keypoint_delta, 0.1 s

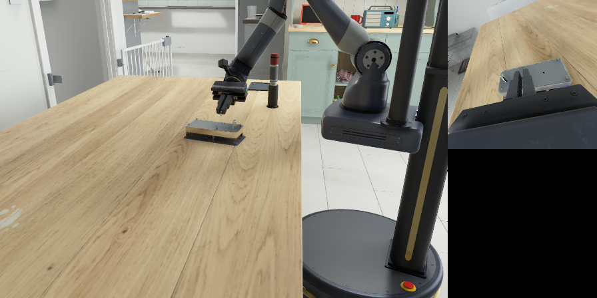R -9 346 1168, -28 39 -88, -95 1 31, 6. Base. Camera 429, 0 38 93, 100 0 0

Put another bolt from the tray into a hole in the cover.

R509513495496496499505496496 B500500500
